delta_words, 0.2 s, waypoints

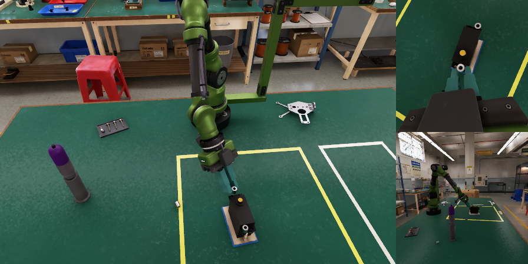R 90 583 400, 37 82 -44, -76 0 -65, 13. Camera 683, 0 68 73, 100 0 0

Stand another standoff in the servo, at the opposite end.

R left 1 down 12 near 2 tipaway 0 close 5
